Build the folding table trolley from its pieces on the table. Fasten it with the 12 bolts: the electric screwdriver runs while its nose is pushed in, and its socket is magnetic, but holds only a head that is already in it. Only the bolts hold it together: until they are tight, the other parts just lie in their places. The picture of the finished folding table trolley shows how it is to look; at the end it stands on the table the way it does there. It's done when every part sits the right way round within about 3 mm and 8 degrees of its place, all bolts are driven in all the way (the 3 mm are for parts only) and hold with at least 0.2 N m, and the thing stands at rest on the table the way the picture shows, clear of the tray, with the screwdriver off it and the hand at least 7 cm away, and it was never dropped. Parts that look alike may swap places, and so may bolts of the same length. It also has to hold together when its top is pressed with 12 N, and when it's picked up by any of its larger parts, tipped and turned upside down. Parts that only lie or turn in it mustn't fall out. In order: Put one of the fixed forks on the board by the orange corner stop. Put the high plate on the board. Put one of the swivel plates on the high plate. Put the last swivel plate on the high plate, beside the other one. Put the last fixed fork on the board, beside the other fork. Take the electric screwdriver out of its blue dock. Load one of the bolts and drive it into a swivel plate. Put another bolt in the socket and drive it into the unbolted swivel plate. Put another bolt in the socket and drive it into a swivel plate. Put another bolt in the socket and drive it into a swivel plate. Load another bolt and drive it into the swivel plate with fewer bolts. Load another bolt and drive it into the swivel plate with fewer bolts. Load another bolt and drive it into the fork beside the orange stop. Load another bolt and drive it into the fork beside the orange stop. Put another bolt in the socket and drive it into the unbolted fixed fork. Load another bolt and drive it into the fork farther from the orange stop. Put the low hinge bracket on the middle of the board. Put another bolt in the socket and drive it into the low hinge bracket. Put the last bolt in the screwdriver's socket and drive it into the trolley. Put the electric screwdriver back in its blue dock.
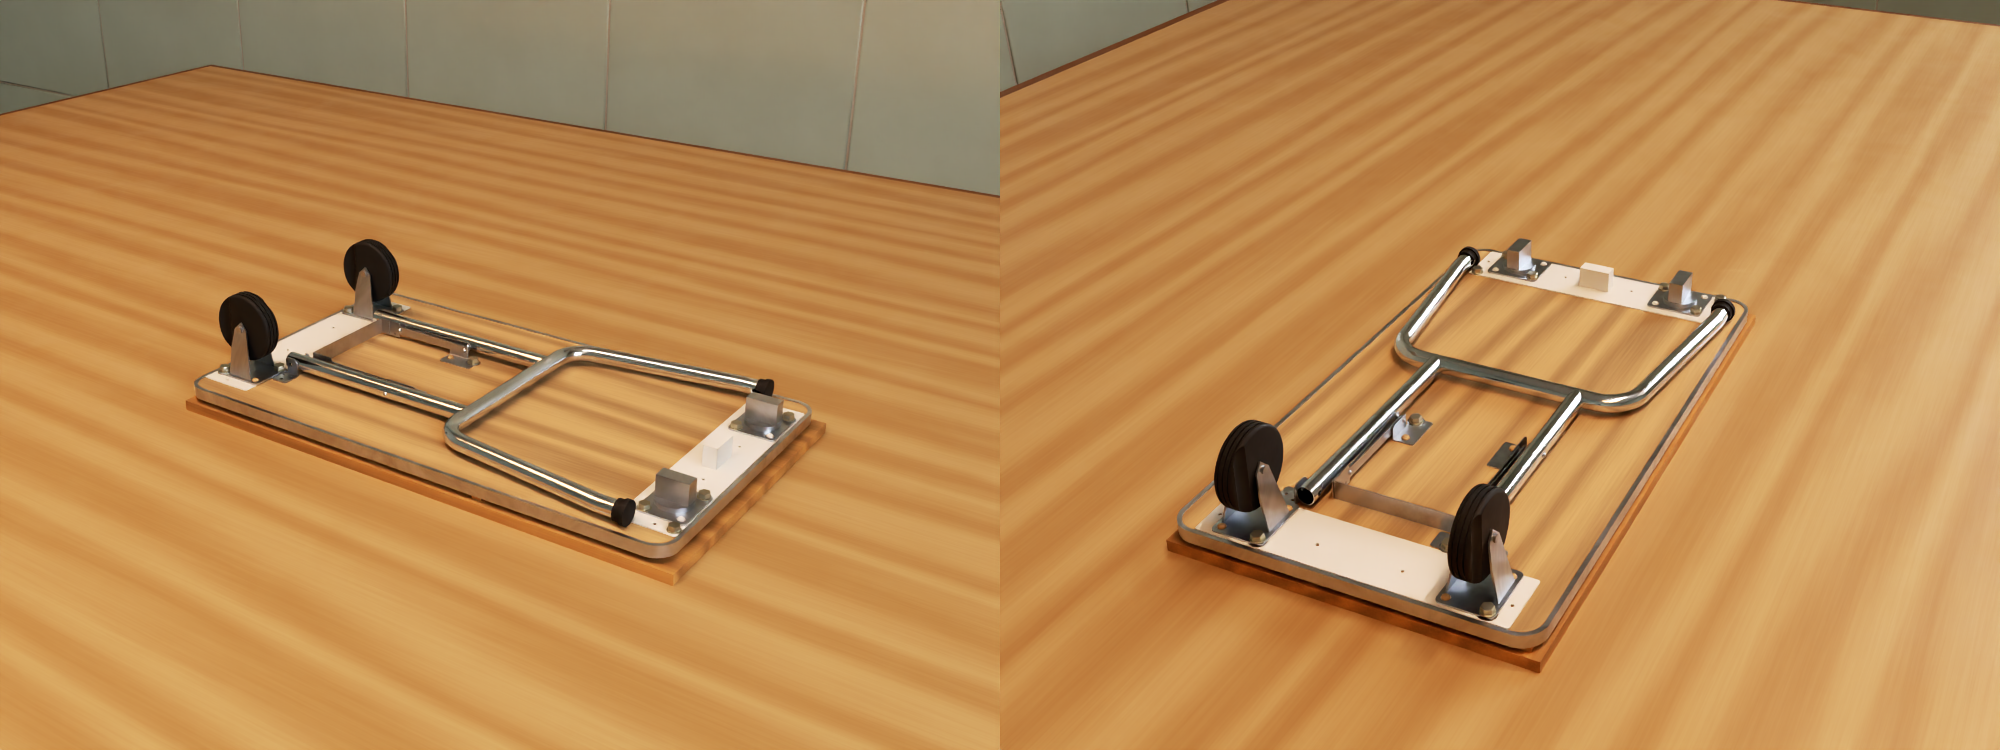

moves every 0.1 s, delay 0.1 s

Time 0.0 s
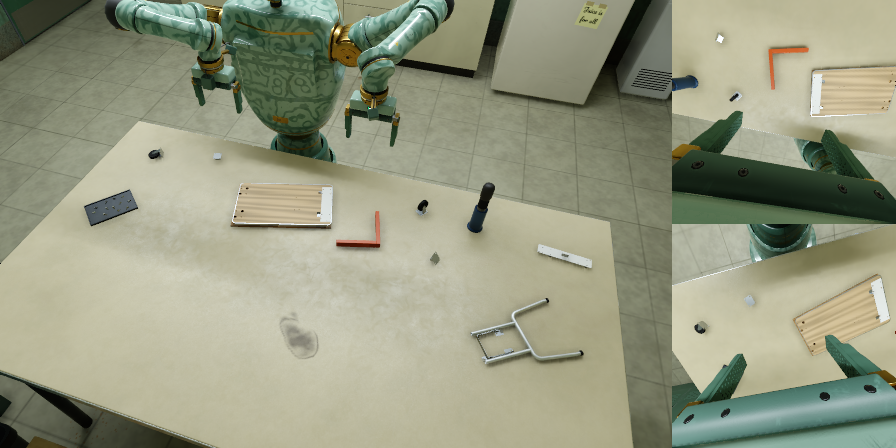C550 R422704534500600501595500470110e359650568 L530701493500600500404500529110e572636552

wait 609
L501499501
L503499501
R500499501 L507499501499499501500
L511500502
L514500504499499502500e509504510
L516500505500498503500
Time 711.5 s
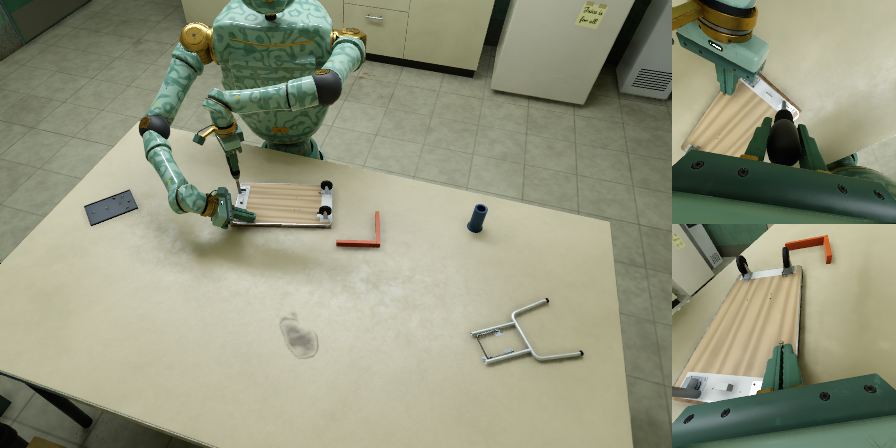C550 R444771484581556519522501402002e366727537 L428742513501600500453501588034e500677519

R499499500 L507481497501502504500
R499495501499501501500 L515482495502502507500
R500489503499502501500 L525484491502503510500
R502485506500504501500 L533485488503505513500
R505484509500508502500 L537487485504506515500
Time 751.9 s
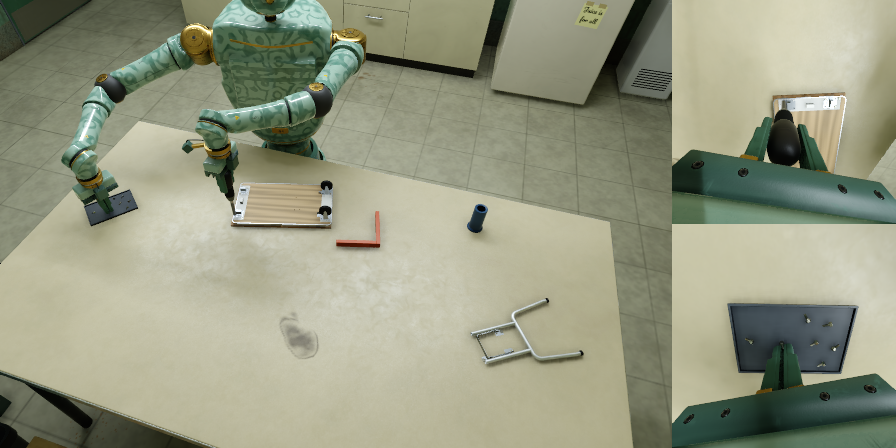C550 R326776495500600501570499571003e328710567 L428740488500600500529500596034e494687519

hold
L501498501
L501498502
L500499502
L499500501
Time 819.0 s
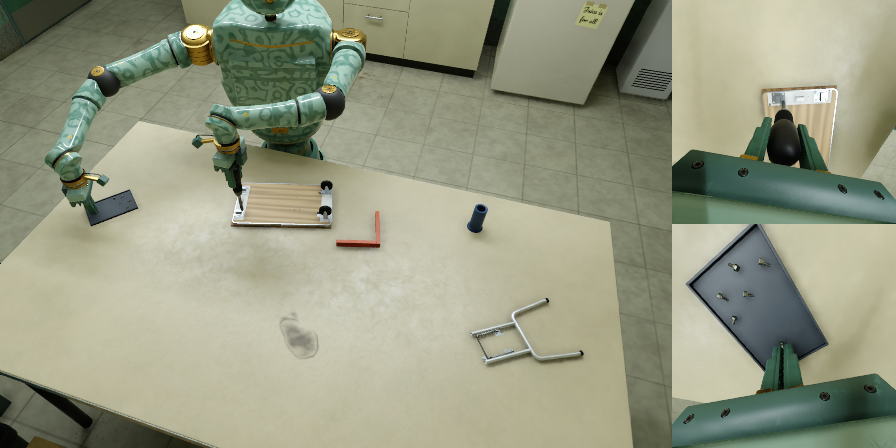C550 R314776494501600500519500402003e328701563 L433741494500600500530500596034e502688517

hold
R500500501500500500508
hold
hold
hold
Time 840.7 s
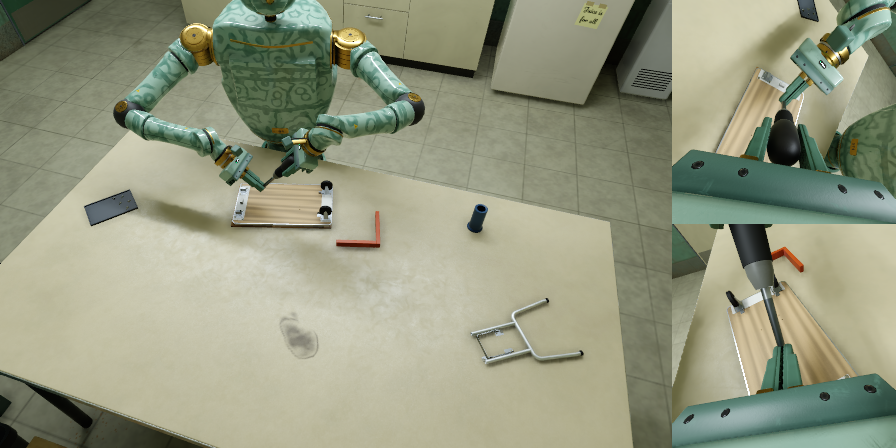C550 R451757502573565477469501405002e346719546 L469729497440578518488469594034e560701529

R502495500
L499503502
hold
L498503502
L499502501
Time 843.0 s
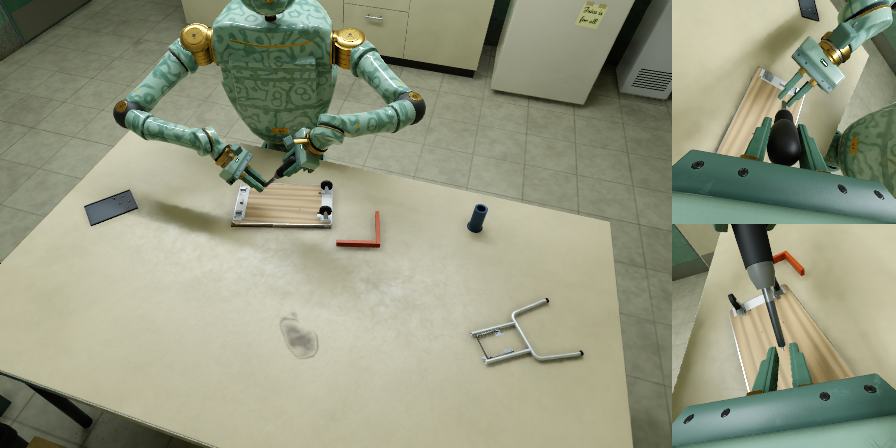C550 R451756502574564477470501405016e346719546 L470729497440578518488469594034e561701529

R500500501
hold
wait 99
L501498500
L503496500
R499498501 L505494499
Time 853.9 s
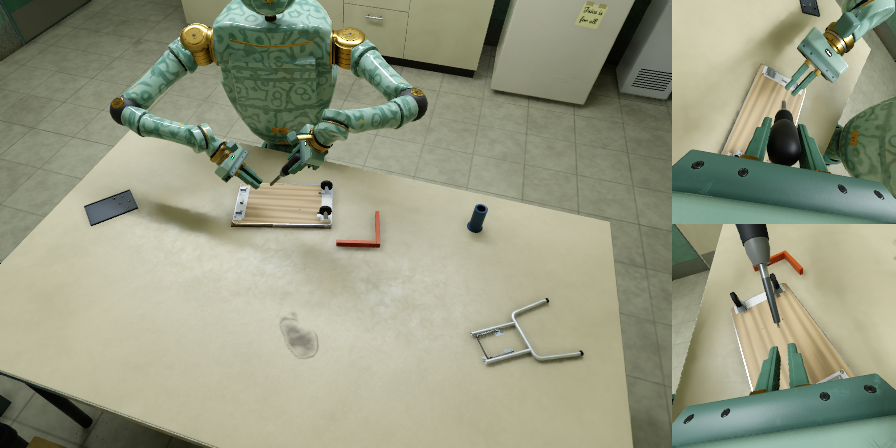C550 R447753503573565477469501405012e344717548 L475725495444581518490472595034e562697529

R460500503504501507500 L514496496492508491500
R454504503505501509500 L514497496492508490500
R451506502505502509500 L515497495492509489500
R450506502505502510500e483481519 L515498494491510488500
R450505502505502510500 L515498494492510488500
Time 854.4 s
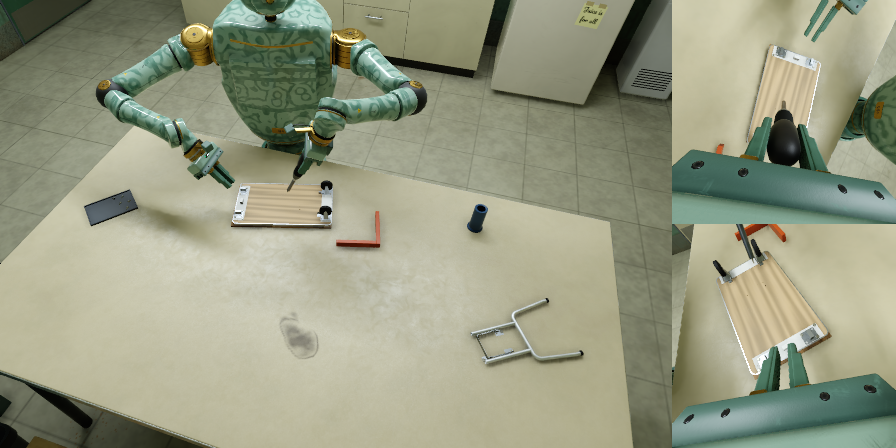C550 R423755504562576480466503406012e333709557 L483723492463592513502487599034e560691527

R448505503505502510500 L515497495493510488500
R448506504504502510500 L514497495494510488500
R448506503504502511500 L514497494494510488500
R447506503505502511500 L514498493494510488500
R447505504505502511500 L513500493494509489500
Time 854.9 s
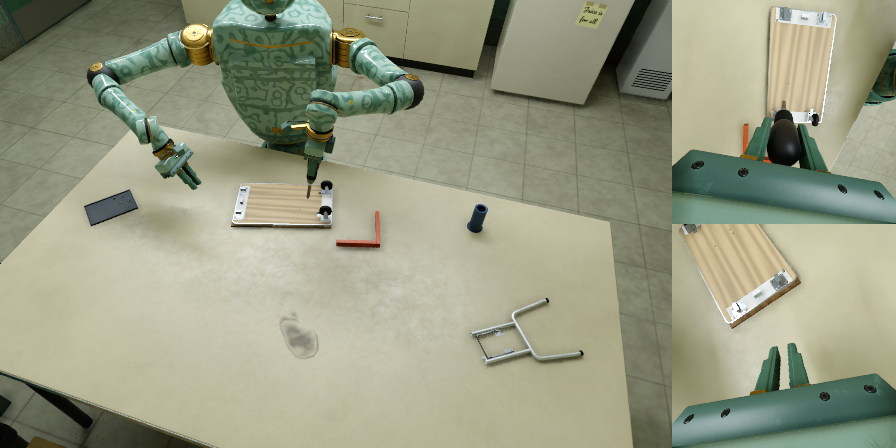C550 R395757505546587485462504408012e326701568 L491723489487599505519497598034e557685526

R448505503505502510500 L510502495496507492500
R449505502504502510500 L507504497497505494500
R449505502504502511500 L505505498498503496500
R450505502504502511500 L501504501
R450505503504503511500 L500502501
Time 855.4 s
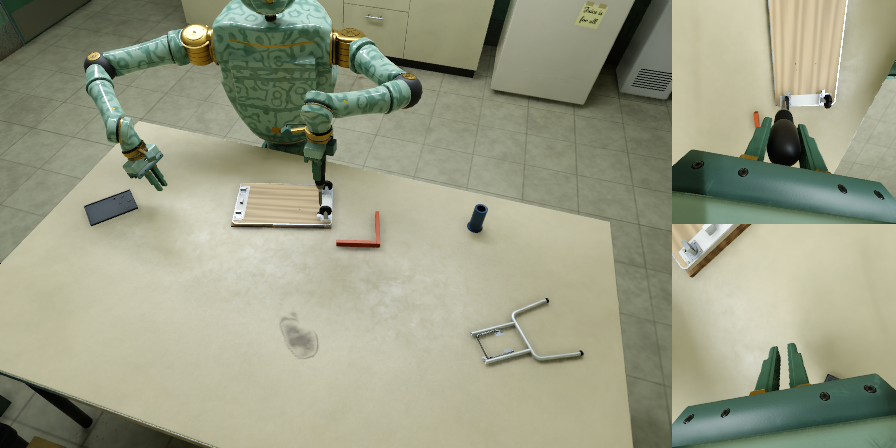C550 R368760506529595490458504409012e323697576 L496725486500600500529500596034e555683525

R449504504504503511500 L500500501500500500500
R448504504504502511500
R448504504504502511500
R451505503503503510500
R456507502503502509500
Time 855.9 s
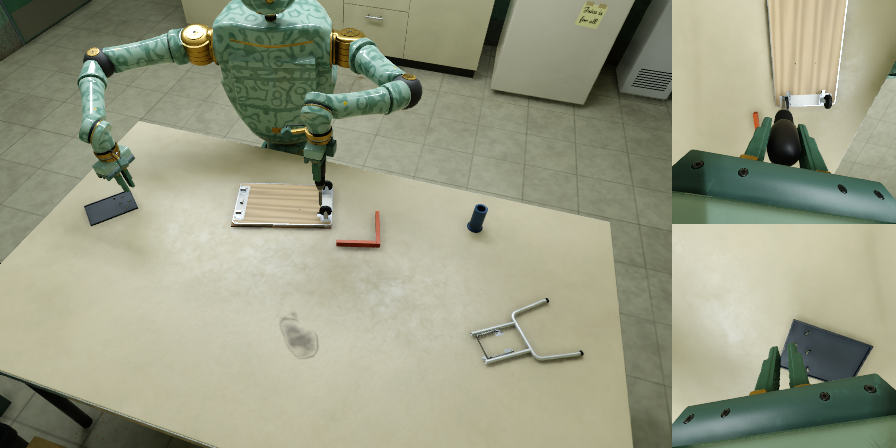C550 R340762508510599496453502412012e321695579 L496726486500600500529500596034e555684525

R466510502502501508500
R477512501501501506500
R487511500501501503500
R494508500
R499505500500500501500
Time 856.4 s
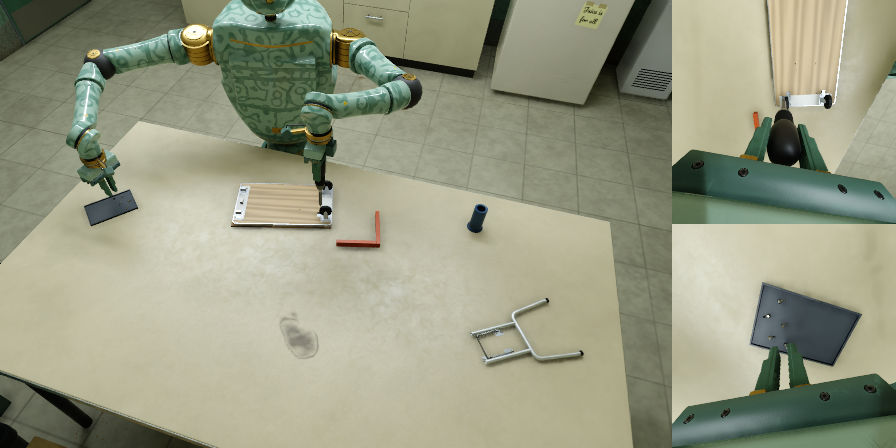C550 R326768508501600499451500413012e322696579 L496726486500600500529500596034e555684525

hold
hold
hold
hold
hold
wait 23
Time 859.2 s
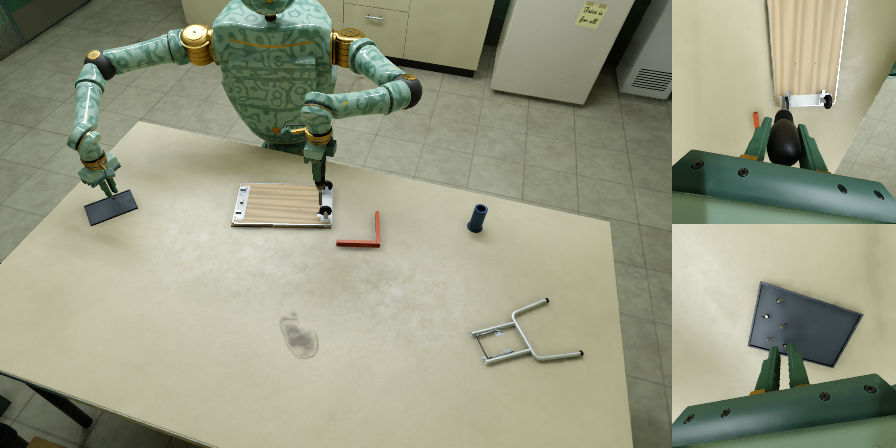C550 R326769508500600499451500413012e322696578 L496726486500600500529500596034e555684525

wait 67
R500500500 L500500500
R499502500 L500501500
R499505500500499500500 L501506500
R500508501500498500500e500498498 L501511500
R500509501500498500500 L501514500
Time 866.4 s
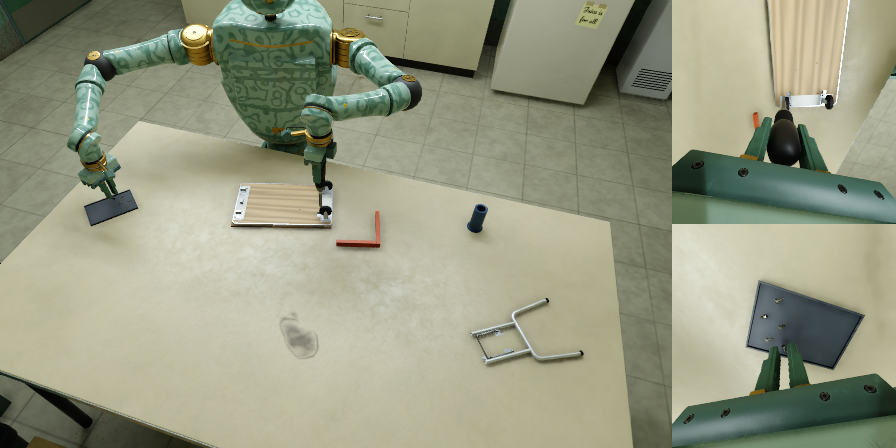C550 R326771508500600499452500412012e322697578 L496728486500600500529500596034e555685525

R500507501 L501516500
R500507501500499500500 L500516500
R500506501 L500517501
R500504501 L500514501
R500502501500500500497 L500510501
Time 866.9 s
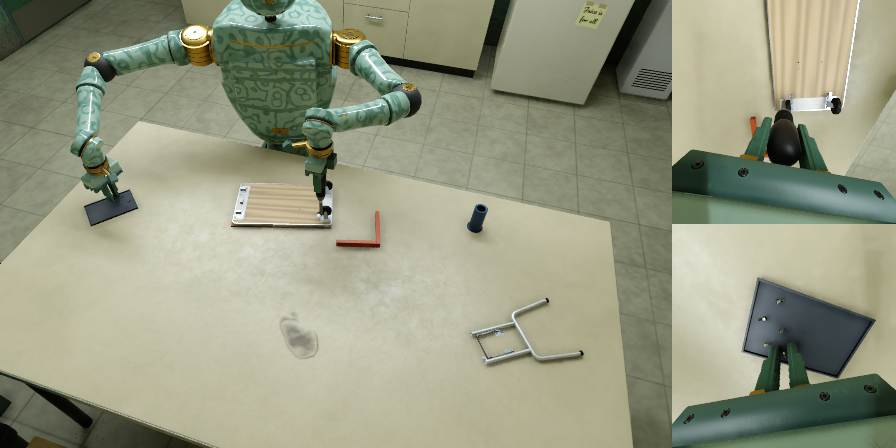C550 R326775508500600500454500411012e322697577 L496738486500600500529500596034e556691525

R500501500 L499505500
R500500500500500500497
L500500500
L500500499
L501500500
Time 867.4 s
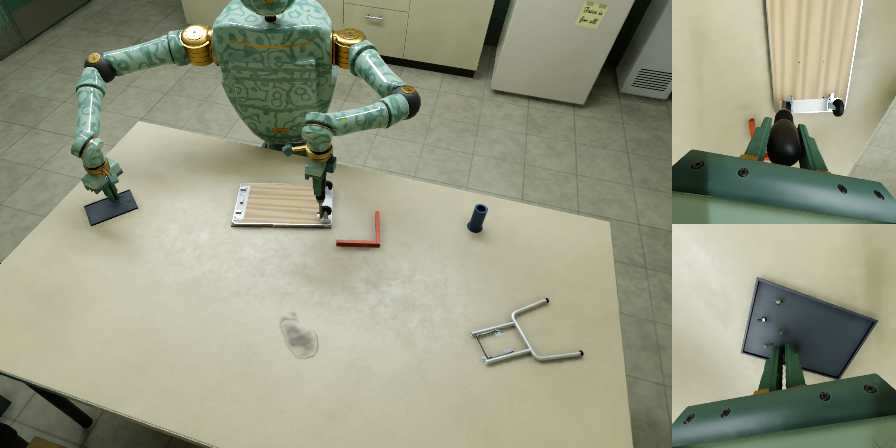C550 R326775508500600500454500411006e322697576 L496740486500600500529500596034e556693525

L502500501
L502500502
L501500503
R500500501 L499500502
L498500501
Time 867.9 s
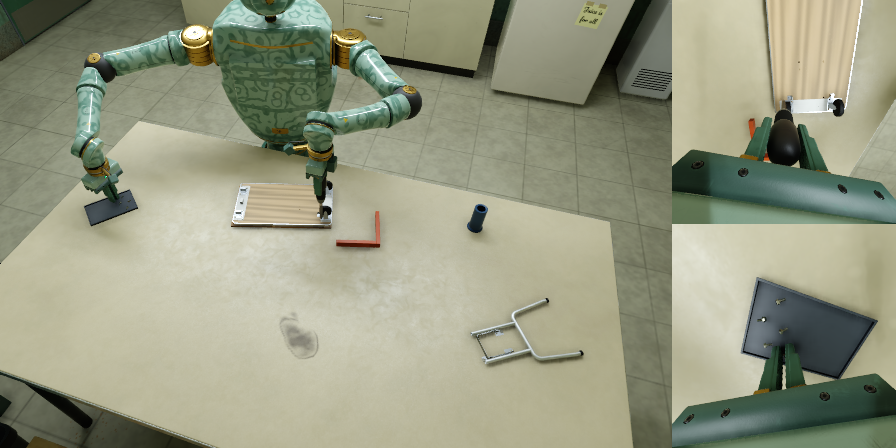C550 R326775508500600500454500411006e322697576 L496740486499600499529501596034e557693525

L499500500
L500500499
L501501500
L501502502
hold
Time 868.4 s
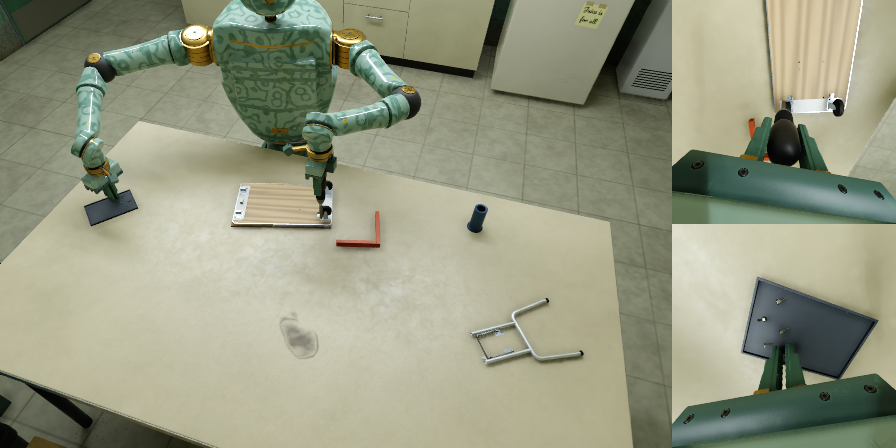C550 R326775508500600500454500411006e322697577 L496740486500600500529500596034e556693525

hold
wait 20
R500499500
R500497500
R501495500
R501494496
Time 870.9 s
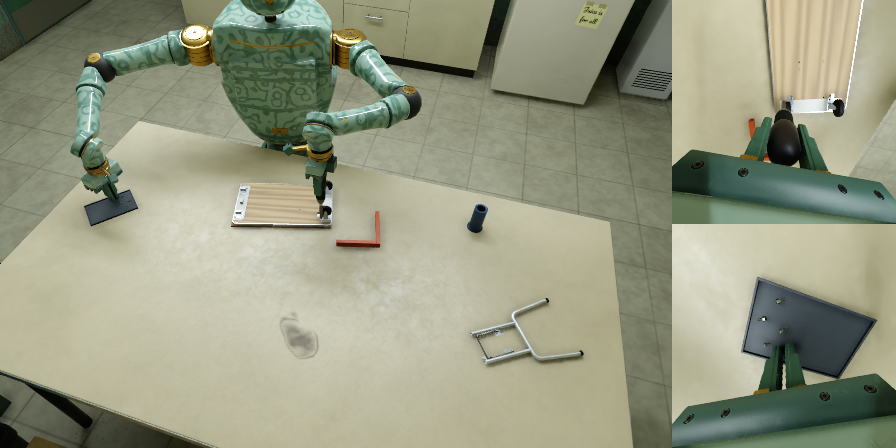C550 R326775508500600500454500411006e322697577 L496740486500600499529501596034e556693525

R502494492
R502497489
R502500489
R501503492
R501505497
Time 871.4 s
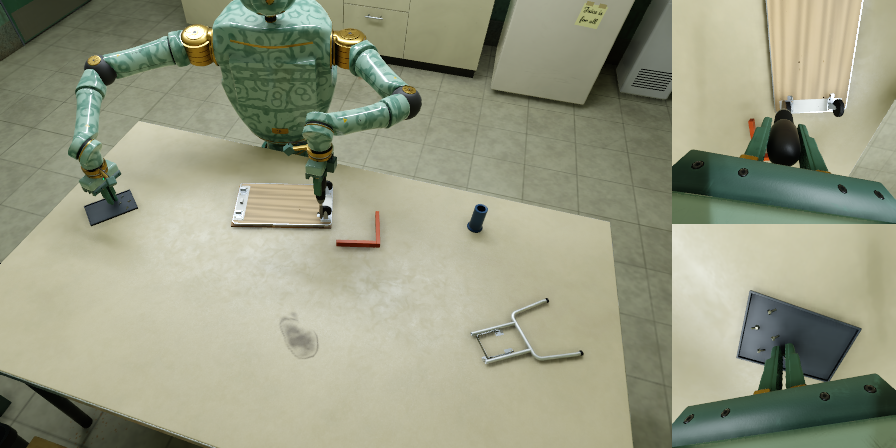C550 R327774504501600500454500411006e323698573 L496740486500600500529501596034e556693525

R500504500
R499502500499500500505
hold
hold
R500498501
R501496501
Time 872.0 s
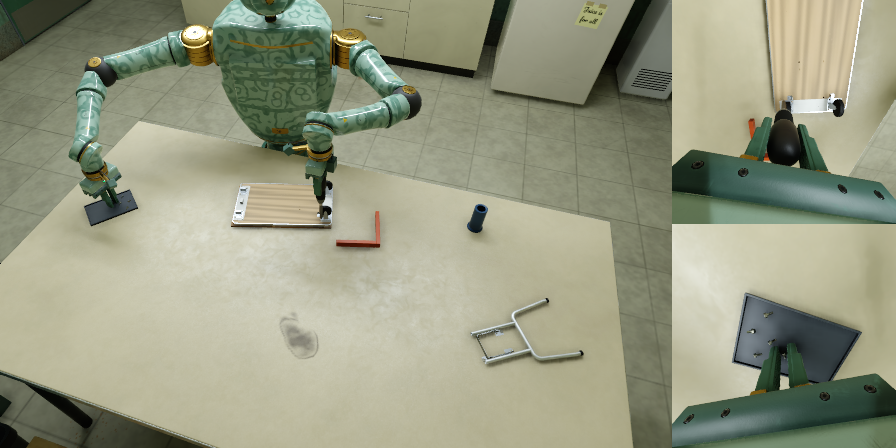C550 R327775503501600499454499411011e324698572 L496740486500600499529501596034e556693525

R500492501
R499490501500500500503
R496489502
R494489504500500500497
R493491504
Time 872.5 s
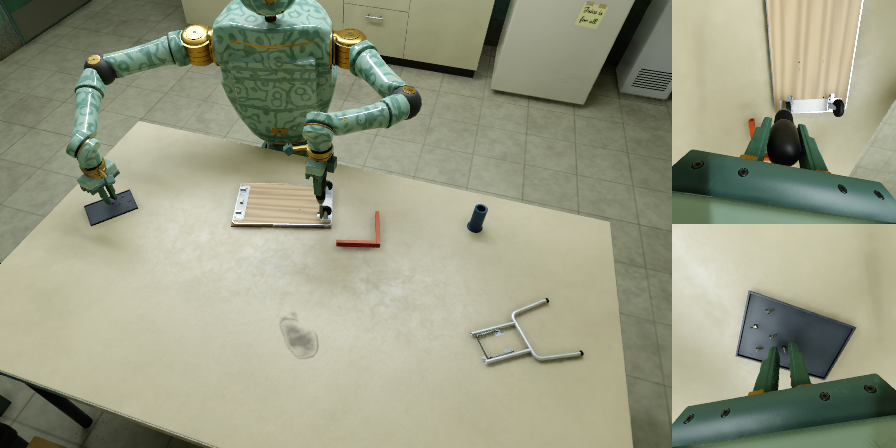C550 R326771504501600499454499411014e323697573 L496740486500600499529501596034e556693525

R494494504501500500497
hold
R499499500500500500503
hold
hold
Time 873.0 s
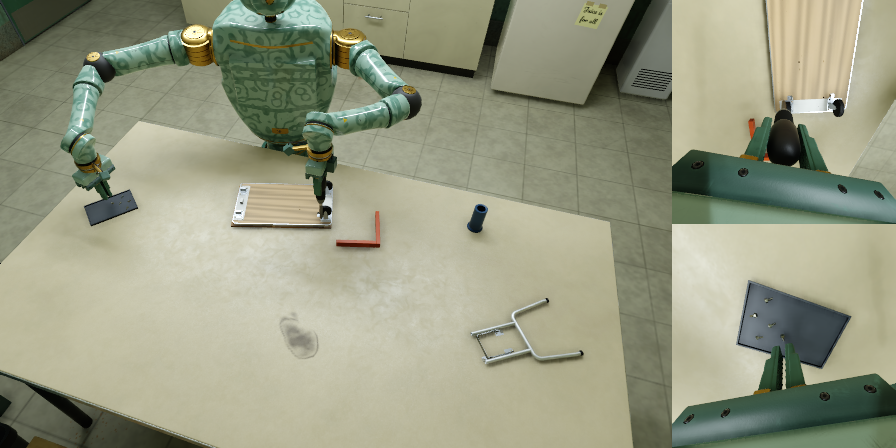C550 R323769505501600500454500411008e323696575 L496740486500600499529501596034e556693525

hold
hold
hold
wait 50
R500501501
R500502501
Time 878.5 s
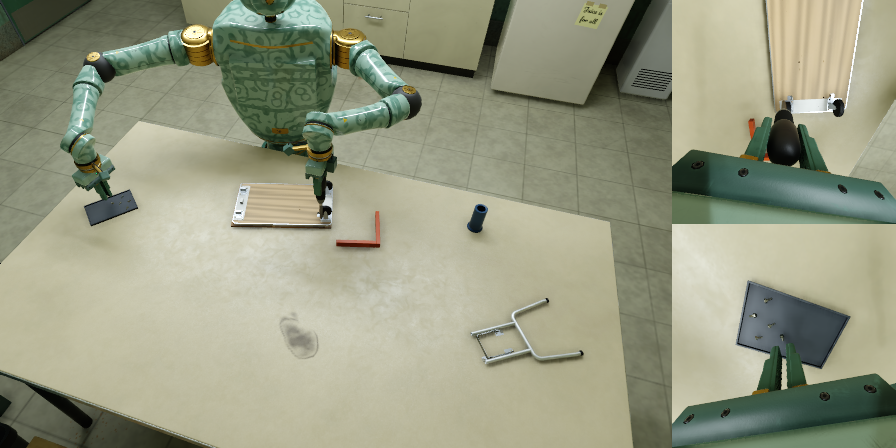C550 R323769505501600499454500411008e323696575 L496740486500600499529501596034e556693525

R500504501
R500508501500501500500
R500510501
R500509501500501500500
R500507501
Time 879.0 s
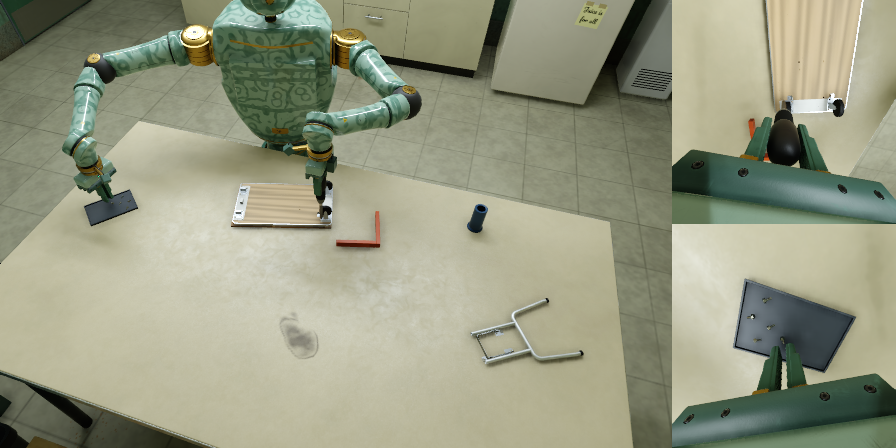C550 R323772505501600500453500412008e323697574 L496740486500600499529501596034e556693525

R500506501
R500505500
R500503500
R500501500
hold
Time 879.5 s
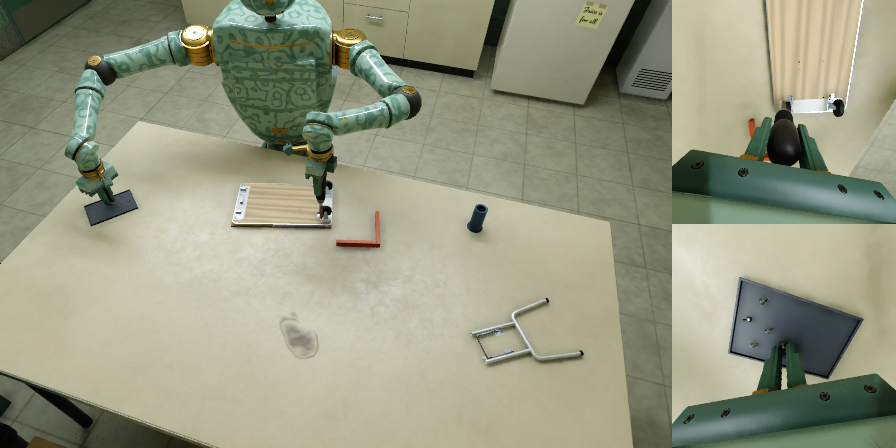C550 R323776505501600500453500412008e323698574 L496740486500600500529501596034e556693525

R500500500500500500497
hold
hold
hold
hold
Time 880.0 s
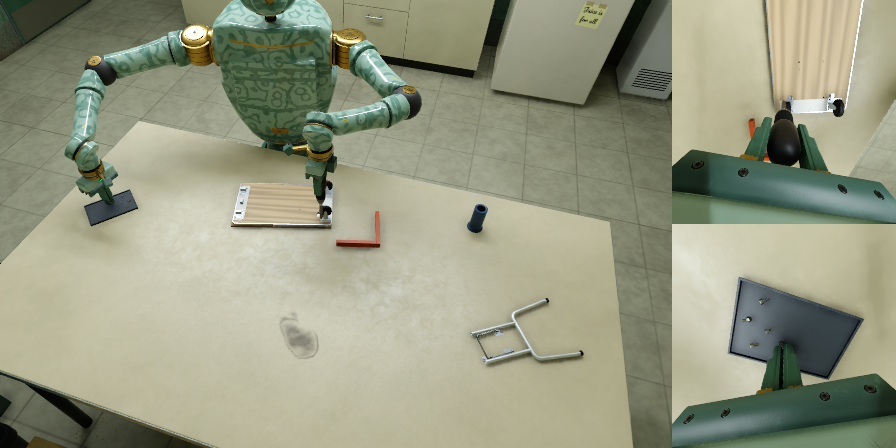C550 R323776505501600500453500412002e323698574 L496740486500600499529501596034e556693525

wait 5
L500501501
L501500501
L501499501
L501498501
hold
L500499500
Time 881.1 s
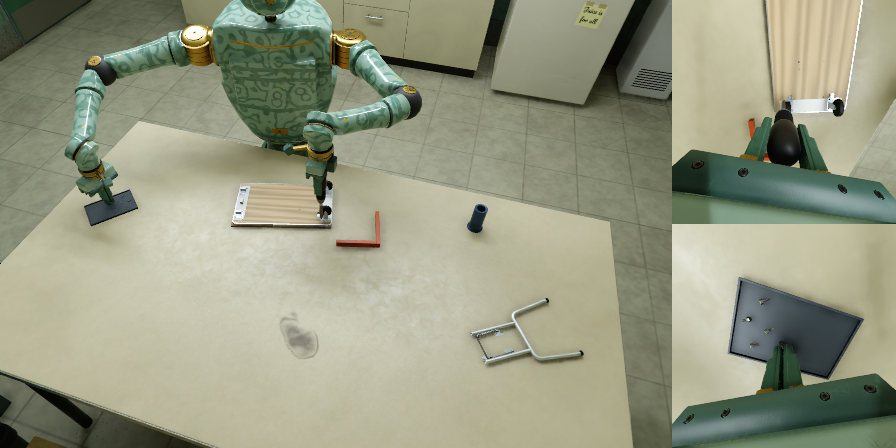C550 R323776505501600500453500412003e323698574 L496740486500600500529500596034e557693525

L499500500
hold
L500499500
L501498500
L501498501
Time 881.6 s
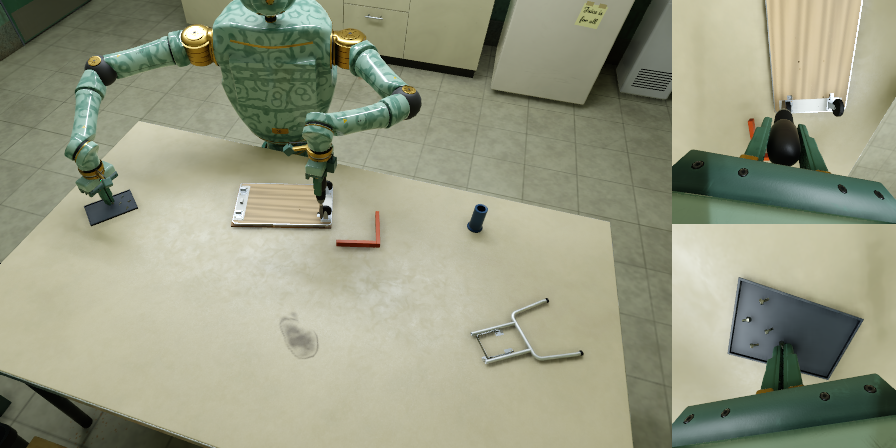C550 R323776505501600500453500412003e323698574 L496740486500600500529500596034e556693525

L500498502
L499499502
L498499501
L498499500
L500499499
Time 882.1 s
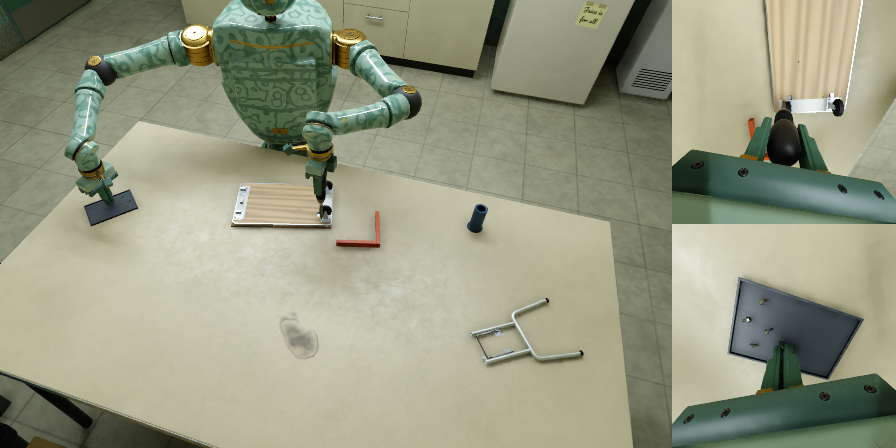C550 R323776505501600500453500412003e323698574 L496740486500600500529500596034e556693525

L501500499
L501501500
L500501501
hold
L500499501
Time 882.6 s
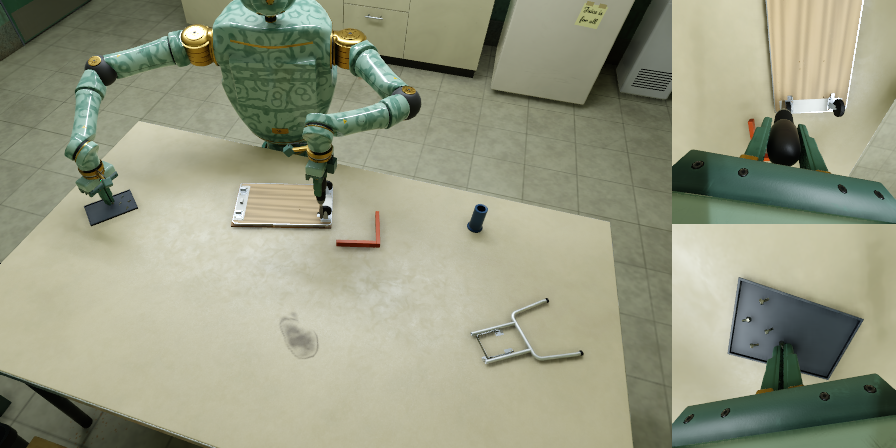C550 R323776505501600500453500412003e323698574 L496740486500600500529500596034e556693525

hold
hold
hold
hold
hold
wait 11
